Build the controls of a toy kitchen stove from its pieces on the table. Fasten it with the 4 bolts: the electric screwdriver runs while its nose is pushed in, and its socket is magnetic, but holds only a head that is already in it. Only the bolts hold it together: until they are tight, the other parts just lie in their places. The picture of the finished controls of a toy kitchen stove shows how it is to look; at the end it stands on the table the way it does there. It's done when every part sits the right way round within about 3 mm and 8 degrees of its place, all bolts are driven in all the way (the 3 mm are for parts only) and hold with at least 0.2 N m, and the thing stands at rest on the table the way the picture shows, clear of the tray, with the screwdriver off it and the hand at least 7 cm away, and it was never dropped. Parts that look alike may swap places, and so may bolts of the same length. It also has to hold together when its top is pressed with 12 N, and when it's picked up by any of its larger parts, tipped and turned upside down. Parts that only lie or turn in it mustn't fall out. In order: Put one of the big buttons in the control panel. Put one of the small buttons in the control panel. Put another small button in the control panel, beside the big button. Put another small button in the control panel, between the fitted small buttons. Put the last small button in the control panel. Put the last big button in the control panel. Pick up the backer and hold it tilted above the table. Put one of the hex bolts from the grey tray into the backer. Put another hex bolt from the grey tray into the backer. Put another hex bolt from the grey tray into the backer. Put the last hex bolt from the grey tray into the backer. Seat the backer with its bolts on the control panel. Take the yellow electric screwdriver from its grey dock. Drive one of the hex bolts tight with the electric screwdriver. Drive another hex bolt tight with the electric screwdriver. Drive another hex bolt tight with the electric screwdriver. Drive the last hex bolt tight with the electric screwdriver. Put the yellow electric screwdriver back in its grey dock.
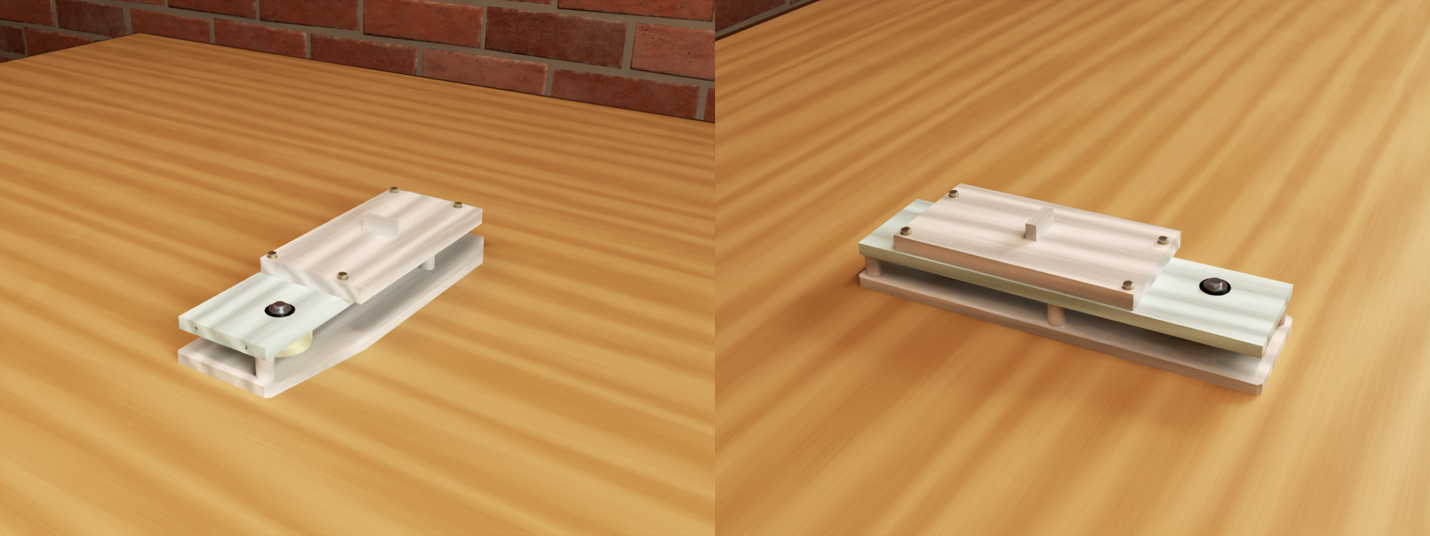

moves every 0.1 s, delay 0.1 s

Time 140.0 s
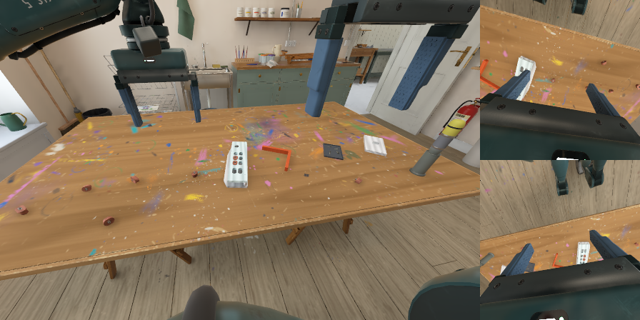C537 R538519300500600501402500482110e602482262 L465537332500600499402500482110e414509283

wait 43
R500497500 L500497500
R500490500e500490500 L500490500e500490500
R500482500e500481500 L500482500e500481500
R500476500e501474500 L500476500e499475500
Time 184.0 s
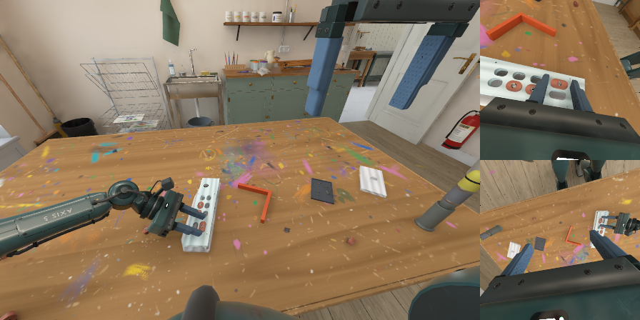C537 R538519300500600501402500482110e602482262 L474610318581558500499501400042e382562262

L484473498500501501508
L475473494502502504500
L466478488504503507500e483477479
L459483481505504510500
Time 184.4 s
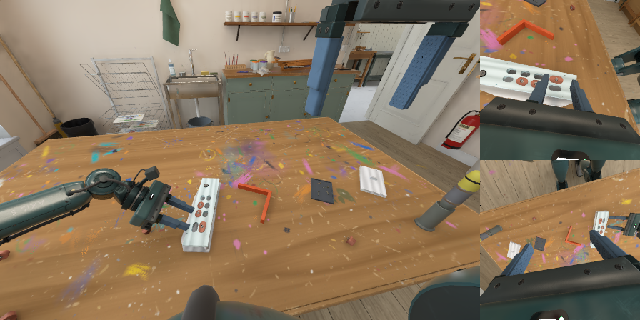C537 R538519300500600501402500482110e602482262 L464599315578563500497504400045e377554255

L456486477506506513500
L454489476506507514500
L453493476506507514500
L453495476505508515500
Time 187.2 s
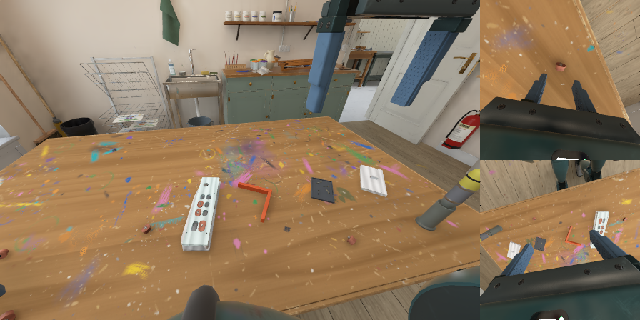C537 R538518300500600501402500482110e602481262 L378603270500600500441500420050e372540195

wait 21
L501501500500500500490
L503506498502500502500
L505513496504501505500
L507519495505502507500
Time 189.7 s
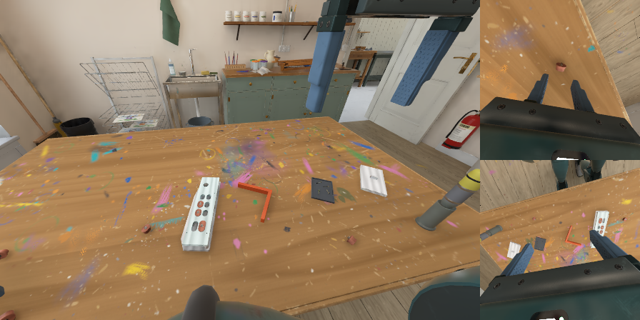C537 R538518300500600501402500482110e602481262 L379604269498600501441500419040e372539194

L508523495506503509500
L506523496506502507500
L504522498504502505500
L502520499502501502500
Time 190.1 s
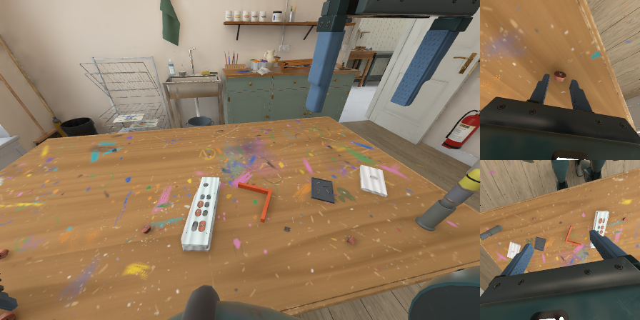C537 R538518300500600501402500482110e602481262 L382614267488599509438500421040e373538192

L501517500
L500511501
L500507501
L500503500
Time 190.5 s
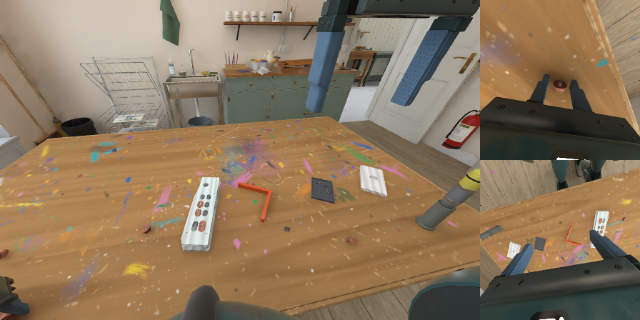C537 R538518300500600501402500482110e602481262 L382620267487599510438500422040e372538194

hold
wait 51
L499501500
L499498500
L499497500500500500460
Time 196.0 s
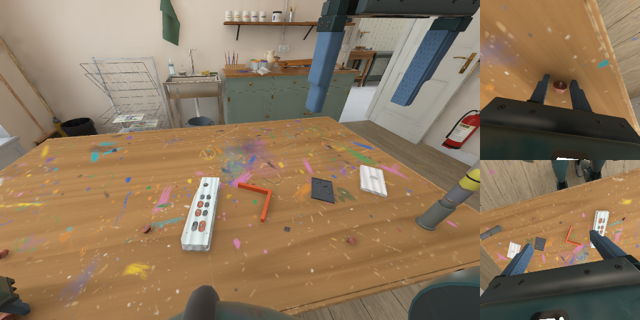C537 R538518300500600501402500482110e602481262 L382619267487599510438500422040e372538194

L500497500
hold
hold
hold
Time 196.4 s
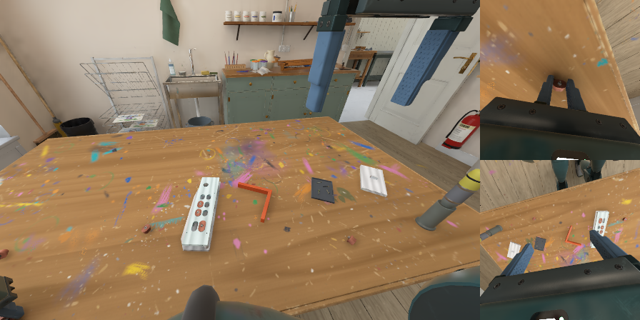C537 R538518300500600501402500482110e602481262 L382619267487599511438500422025e372538194

hold
L500496499
L499489499
L499480499
L500473501
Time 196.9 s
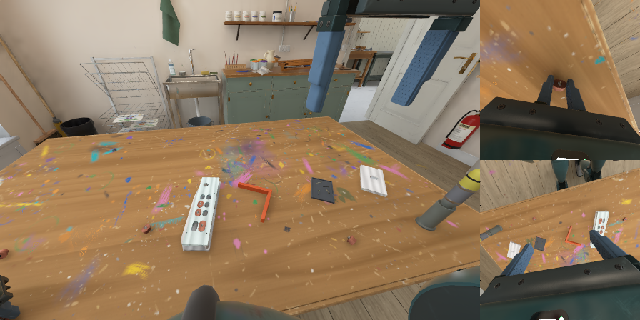C537 R538518300500600501402500482110e602481262 L382614267487599511438500422025e373537192

L505469505499499498500e501504497
L513468512499497495500
L524471521499495492500
L535476529499494489500
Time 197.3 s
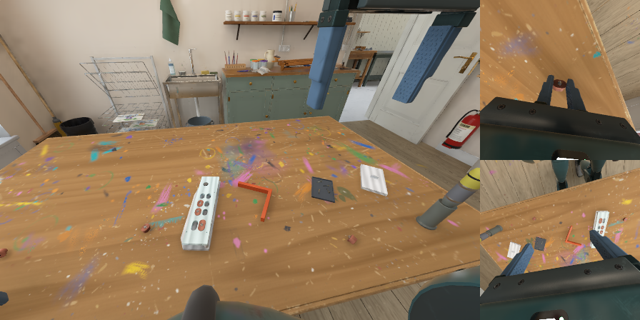C537 R538517300500600501402500482110e601481262 L387600272493599510441503419025e372539194

L542482533499493487500
L544488535498492486500
L544491535498492486500e493504549
L544492536498492485500
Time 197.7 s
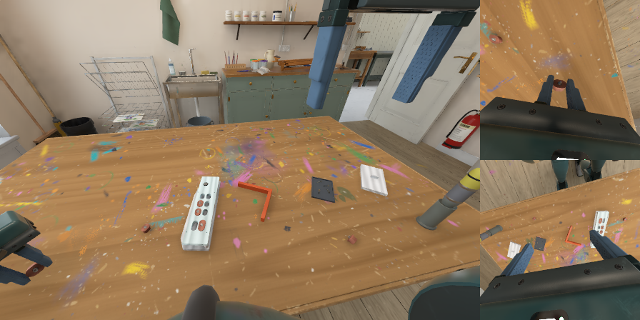C537 R538517300500600501402500482110e602481262 L405595286511599507451511413025e368542214

L545492536498492485500
L545493536497493485500e503504548
L544492536496493486500
L544492537496492486500
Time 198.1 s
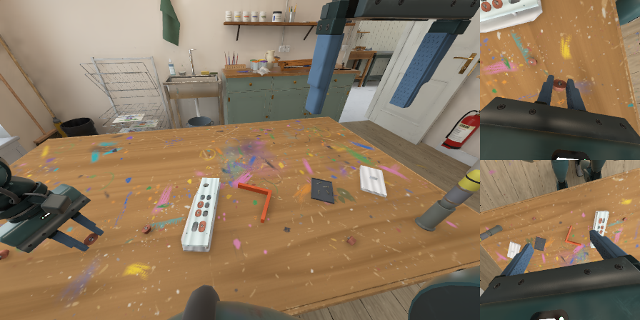C537 R538519300500600501402500482110e602481262 L423593301530595504464516408025e369545234

L544494536496492486500
L543495536496493486500e513505541
L542496536495493486500
L543497537495493486500
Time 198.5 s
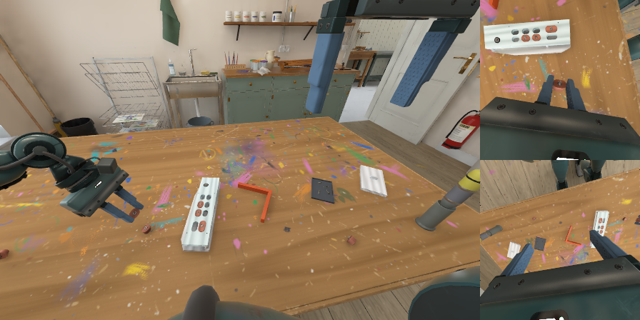C537 R539517300500600501402500482110e602481262 L441589316548588502477515404025e374546252

L545498537494493485500
L545499536494493486500
L543500534494494486500
L542501532494494487500
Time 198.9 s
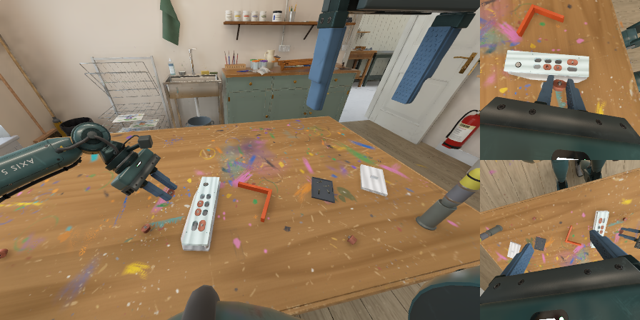C537 R538517300500600501402500482110e602481262 L459588331565576499489509401025e384551268

L537504530495495488500
L531506527495496490500
L524511523496496491500
L519517518497497493500e519511513
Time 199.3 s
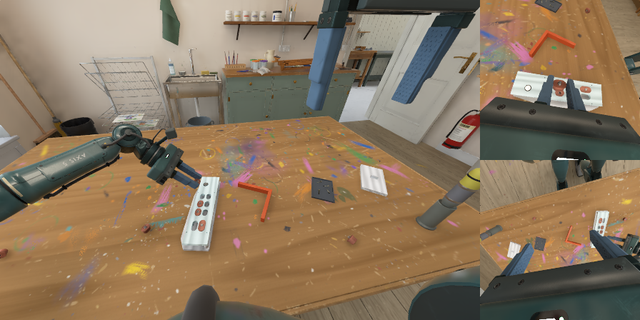C537 R538517300500600501402500482110e602481262 L472591343576565498496502400025e395557278

L513522512498498496500
L506523505499499498500
L501522500
L499518499
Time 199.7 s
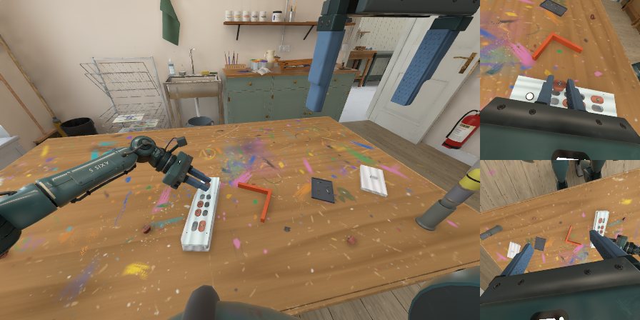C537 R538518300500600501402500482110e602481262 L476600346579562498498500400025e400562280

L499513500
L499509501
L500505500
hold
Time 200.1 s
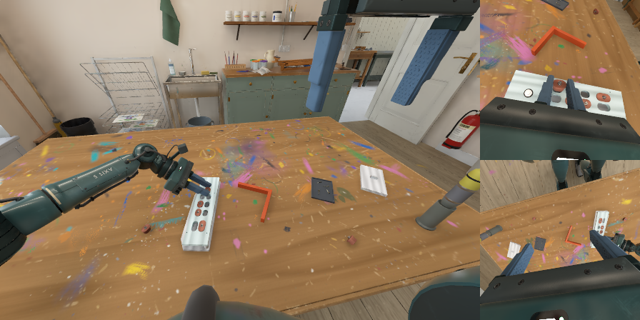C537 R538518300500600501402500482110e602481262 L476605346579562498498500400025e400564280

L500501500
hold
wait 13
L500503500
L501506500501500501500
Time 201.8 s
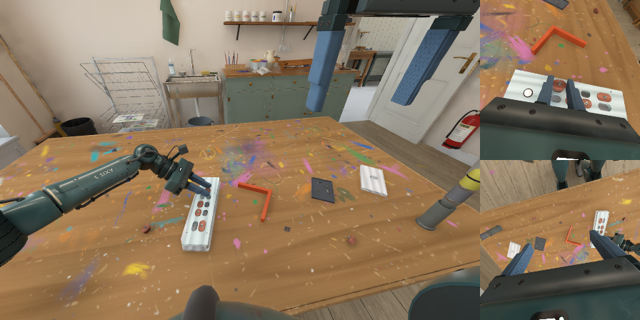C537 R538518300500600501402500482110e602481262 L476605346579562498498500400025e400565280

L501507500
L500505500501499501500
L499505500
L500504500
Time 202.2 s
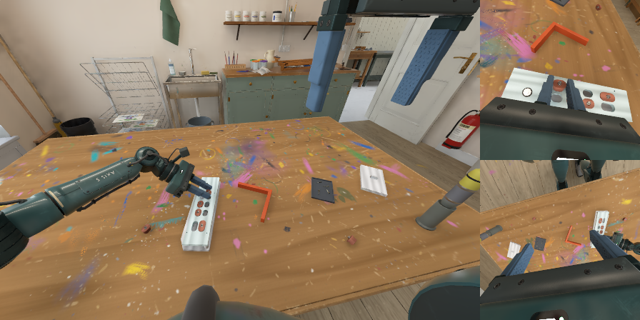C537 R538518300500600501402500482110e602481262 L476607346578563500498501400025e400565279

L501504500
L501503499
L500503498
L500501500
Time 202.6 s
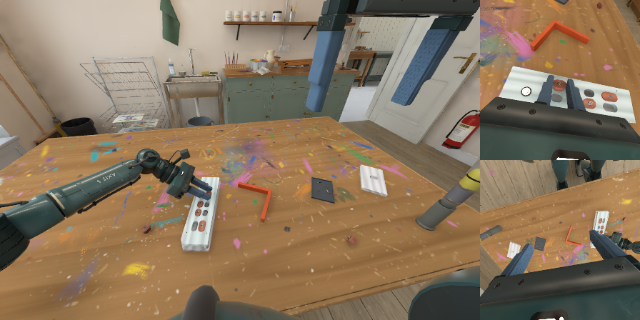C537 R538518300500600501402500482110e602481262 L476609346578563500499501400025e400566279

L501500502
L501500501500501496500
L501500499500500492500
L500501500500500489500
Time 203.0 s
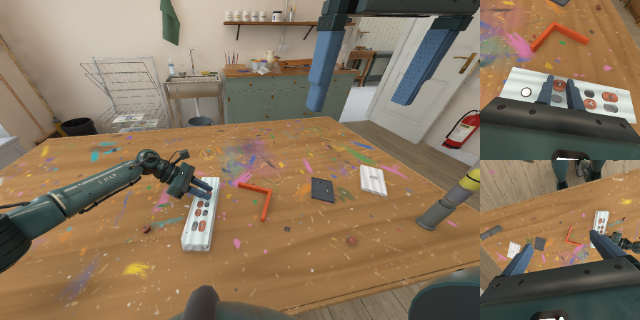C537 R538518300500600501402500482110e602481262 L476609346581559499498501400025e401568279

L499500502500500489500
L499501501500500488500
L499501499500500488500
L499501499500500489500
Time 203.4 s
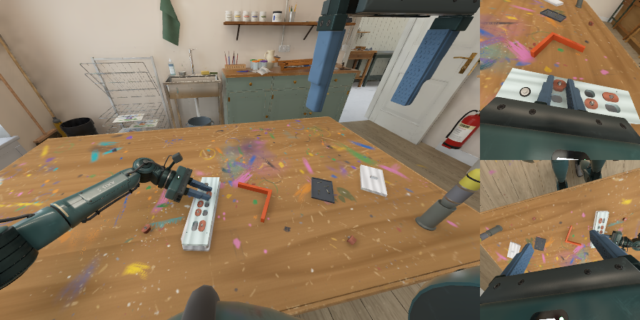C537 R538518300500600501402500482110e602481262 L476609346590544499498502400025e402574276

L499500500499500490500
L500501500
L500503500500500498500
hold
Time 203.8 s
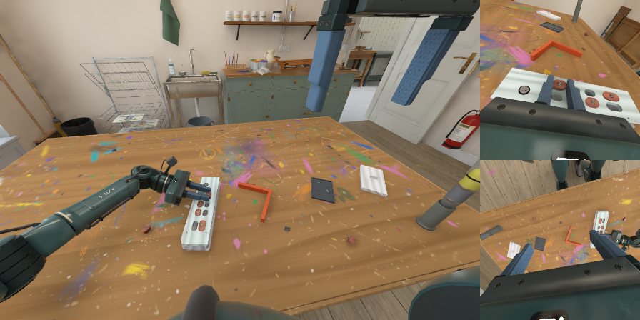C537 R538518300500600501402500482110e602481262 L476610346593536499498501400025e404577276

hold
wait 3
L500501500500500500514
L500501500500500500508
L500501500
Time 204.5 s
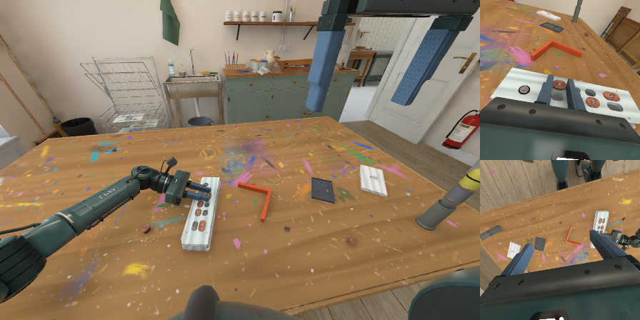C537 R538518300500600501402500482110e602481262 L475610346594535499499501400035e404577276

hold
hold
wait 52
L497497500
L492492500
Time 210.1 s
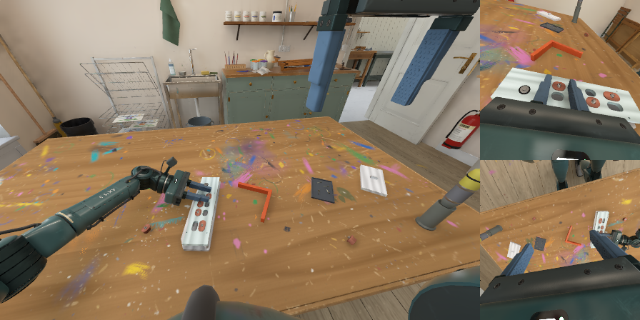C537 R538518300500600501402500482110e602481262 L475610346594535499498501400033e404577276

L488485500500500501500
L484481500500500502500
L477480497500500507500
L469481493500500513500
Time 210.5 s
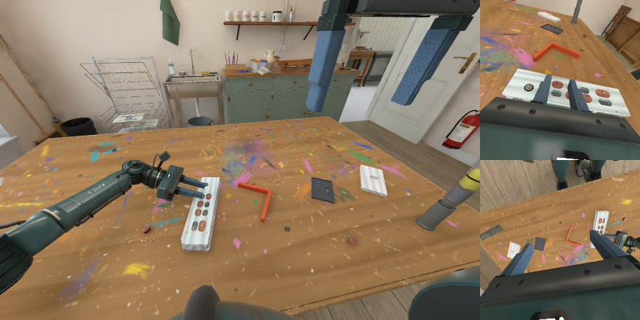C537 R538518300500600501402500482110e602481262 L468603346592540499498501400033e398572274

L461483489500500519500
L455484486500500523500
L451486485500500526500
L450489484500500527500
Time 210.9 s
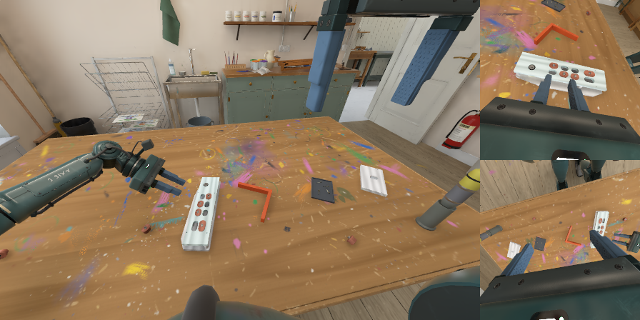C537 R538518300500600501402500482110e602481262 L450596340575566499499501400033e387559269

L449490484500501528500e482466486
L447490484500501528500
L448489485500500528500
L451490486500500528500
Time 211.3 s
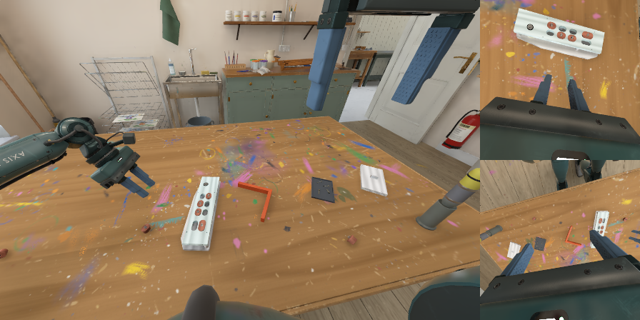C537 R538517300500600501402500482110e602481262 L429591333543590500498500400033e380546263

L455490488500500526500
L460489488500501522500
L466491490499501518500
L473493492499500515500
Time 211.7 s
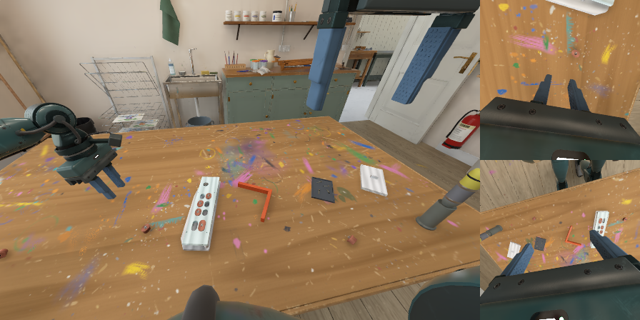C537 R538517300500600501402500482110e602481262 L412587328512599500498500400033e378540259

L481495495500500511500
L488497497500500507500
L493498499500500504500
hold
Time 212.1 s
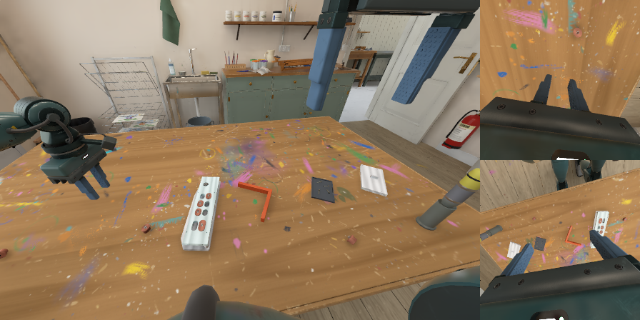C537 R538517300500600501402500482110e602481262 L406585327501600499498499400033e377538258

hold
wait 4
R501500500500501500500
R503499501501502500500
R506498501501504500500
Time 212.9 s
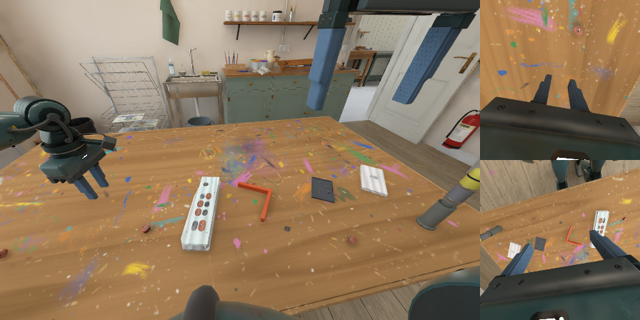C537 R539517300500600501401500483110e602481262 L406585327500600499498499400033e377538258

R510498502501507500500e505499492
R512497502502509501500
R515497502502510501500
R517496502502512501500e509503486
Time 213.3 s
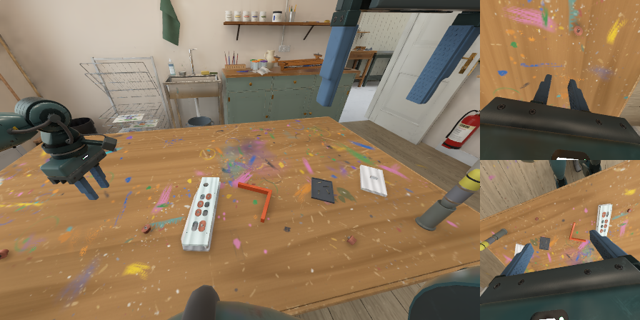C537 R544516301499600504400499495110e605483259 L406586327500600499498499400033e377539258

R520496502503514501500
R522496501503515502500e510505481
R526497501503517503500
R528496500503519503500e512508479
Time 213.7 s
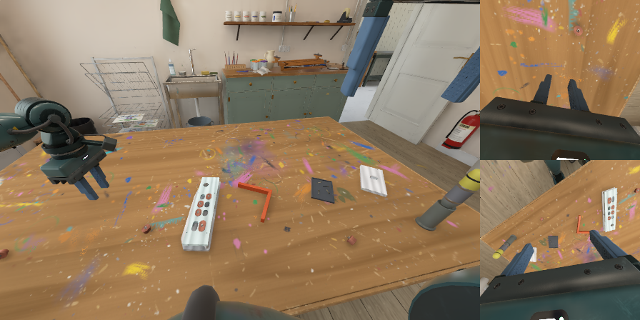C537 R553515301497600508401496516110e610485251 L406586327500600499498499400033e377539258

R529497499502520503500e513509478
R530498498502520504500e513511478
R532500498502521505500e515515478
R533502496501522506500
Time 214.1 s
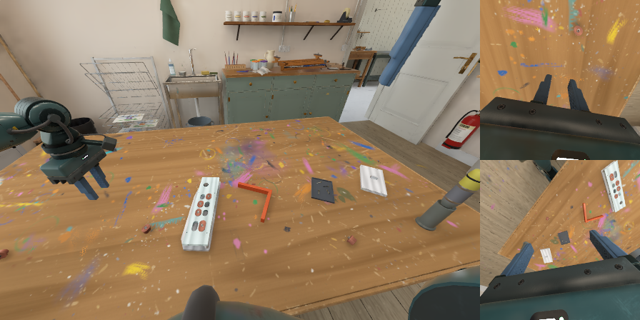C537 R566514301494599513411489544110e615490242 L406586327500600499498499400033e377539258

R533504495501523507500e516520479
R532507495500523508500
R531509494499522509500e515523481
R530512495498522510500
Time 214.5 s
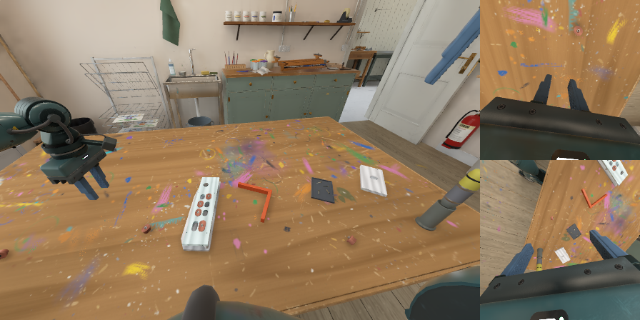C537 R580517299486598516432479570110e623500234 L406586327500600499498499400033e377539258

R528514495498522510500
R525516495496521510500
R522519497495520510500e512529492
R518521498495519510500e511531495
